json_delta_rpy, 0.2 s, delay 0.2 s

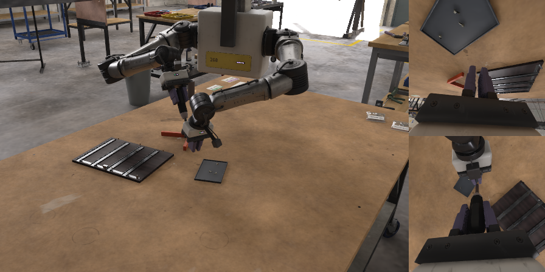R 484 -56 238, 39 46 -79, 76 -65 0, 27. L 560 32 103, -19 -23 -95, 76 -64 0, 10. Base. Camera 1660 472 705, -85 -31 -43, -35 94 2

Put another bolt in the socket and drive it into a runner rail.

{"right": {"grip": 0.00}, "left": {"position": {"x": 1.2, "y": 2.1, "z": -6.4}, "rotation": {"roll": -4.6, "pitch": 3.9, "yaw": -0.2}}}
